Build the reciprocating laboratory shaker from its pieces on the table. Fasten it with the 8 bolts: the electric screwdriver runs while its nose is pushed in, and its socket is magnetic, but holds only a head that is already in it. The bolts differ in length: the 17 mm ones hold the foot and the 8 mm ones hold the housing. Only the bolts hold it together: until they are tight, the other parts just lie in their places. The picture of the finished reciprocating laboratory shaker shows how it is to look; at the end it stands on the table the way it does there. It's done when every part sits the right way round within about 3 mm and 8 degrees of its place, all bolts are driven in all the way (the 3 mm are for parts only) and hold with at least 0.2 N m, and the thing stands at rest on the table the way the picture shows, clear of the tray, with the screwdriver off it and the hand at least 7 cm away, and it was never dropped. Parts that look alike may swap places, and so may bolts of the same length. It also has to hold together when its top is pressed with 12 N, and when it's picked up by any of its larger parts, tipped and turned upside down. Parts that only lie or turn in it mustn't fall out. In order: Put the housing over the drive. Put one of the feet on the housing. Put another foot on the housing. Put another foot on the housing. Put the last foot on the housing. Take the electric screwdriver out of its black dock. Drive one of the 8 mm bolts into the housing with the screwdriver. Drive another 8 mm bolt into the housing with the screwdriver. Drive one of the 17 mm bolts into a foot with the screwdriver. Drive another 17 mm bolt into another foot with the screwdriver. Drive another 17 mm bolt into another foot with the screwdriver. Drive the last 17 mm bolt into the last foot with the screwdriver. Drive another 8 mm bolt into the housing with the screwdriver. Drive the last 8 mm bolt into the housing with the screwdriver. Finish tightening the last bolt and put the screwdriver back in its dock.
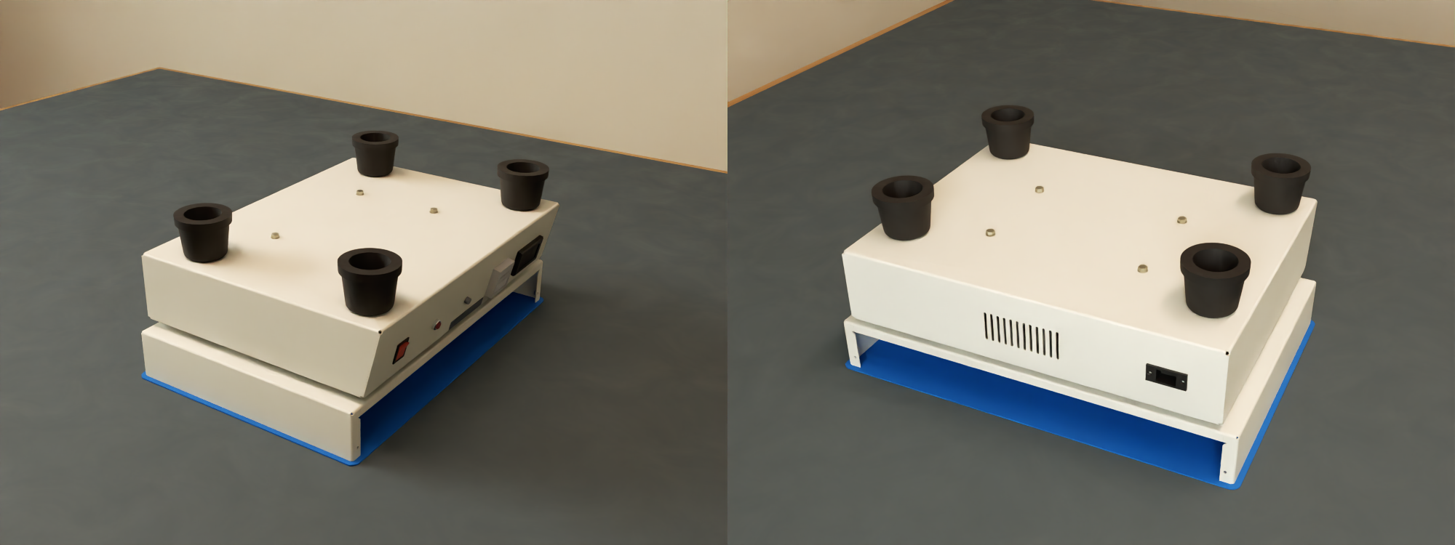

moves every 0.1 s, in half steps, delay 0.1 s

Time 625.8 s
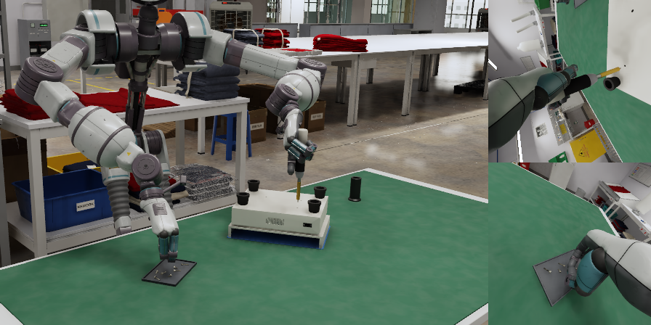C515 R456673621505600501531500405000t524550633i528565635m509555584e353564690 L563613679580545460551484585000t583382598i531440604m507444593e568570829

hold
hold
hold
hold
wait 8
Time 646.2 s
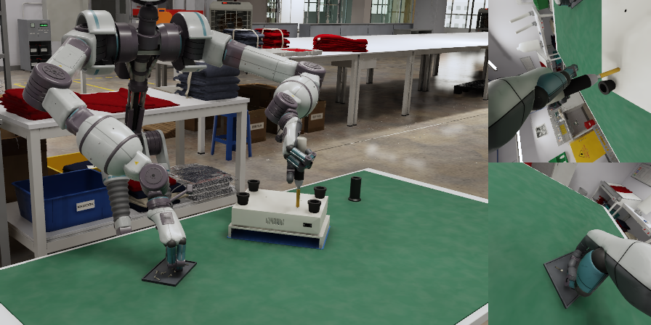C515 R461680623505600501532500405000t524550633i528566635m509555585e359568691 L562619678580545460551484584000t583382598i531441604m507445593e566573828

L503506499
L502506501
L501506503
L501508503
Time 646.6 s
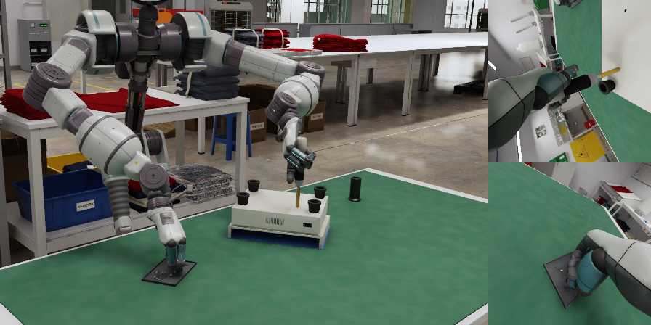C515 R461680623505600501532500405000t524550633i528566635m509555585e359568691 L562619678580545460551484584000t583382598i531441604m507445593e567573828

L499508502
R501498498
R501494498 L498508499m500499495
R501488498 L499508497
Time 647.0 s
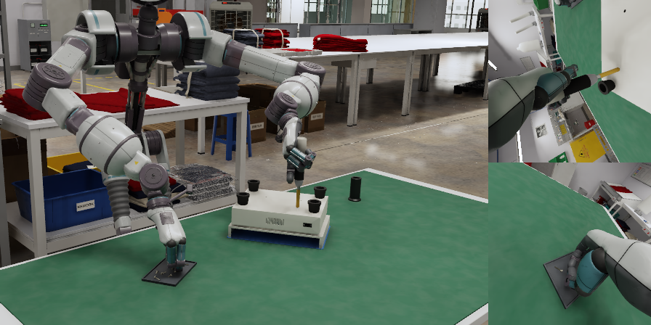C515 R461679623505600501532500405000t524550633i528566635m509555585e358568691 L562619678580545460551484585000t583382598i531441604m507445593e567574828

R498484499 L499508496
R491478497e489480496
R482476496 L503508499
R479476493
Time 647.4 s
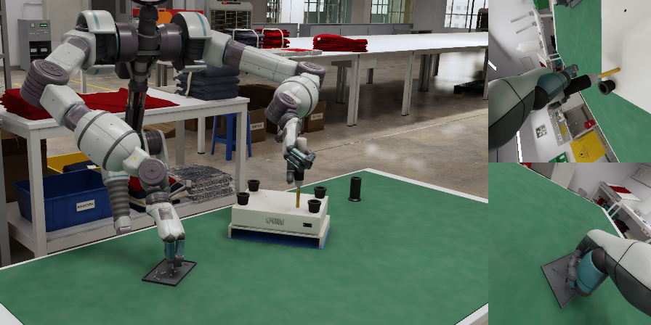C515 R458674622505600501532499405000t524550633i528566635m509555585e356565690 L562619678580545460551484584000t583382598i531441604m507445593e566574828

R479482493 L502508501
hold
hold
L500508500
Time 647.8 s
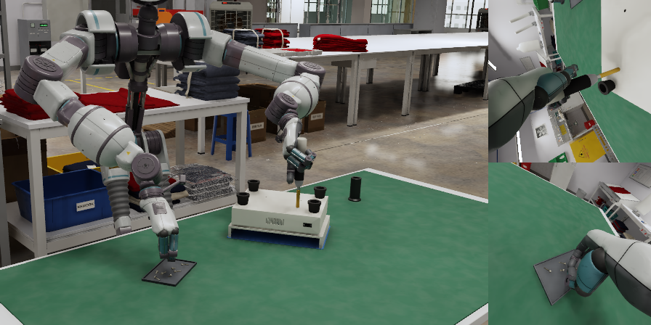C515 R456672621505600501532500405000t524550633i528566635m509555585e353563690 L562619678580545460551484584000t583382598i531441604m507445593e566574828

R501500498
hold
hold
hold
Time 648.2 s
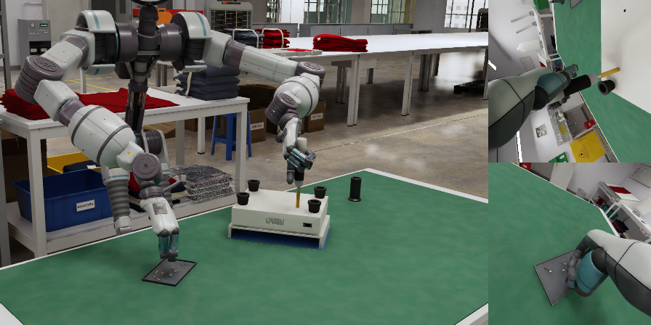C515 R456672621505600501532500405000t524550633i528566635m509555585e353563690 L562619678580545460551484585000t583382598i531441604m507445593e566574828

hold
hold
L500508500
hold
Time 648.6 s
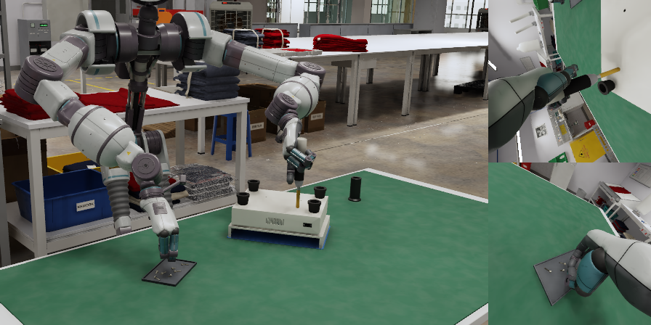C515 R456672621505600501532500405000t524550633i528566635m509555585e353563690 L562619678580545460551484585000t583382598i531441604m507445593e566574828

L500508500
hold
hold
L500508500
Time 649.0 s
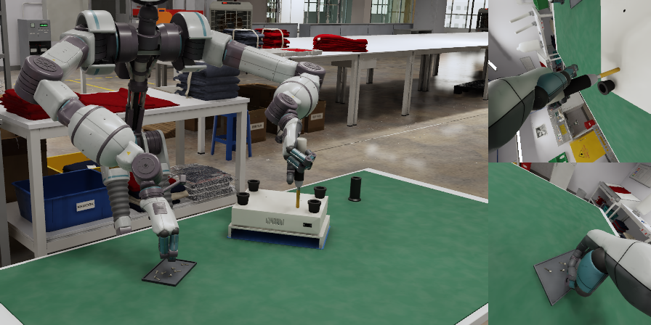C515 R456672621505600501532500405000t524550633i528566635m509555585e353563690 L562619678580545460551484585000t583382598i531443603m507446593e566574828

Li500501495m500499494
L501508498i500501495
hold
hold
L502508501i500501494
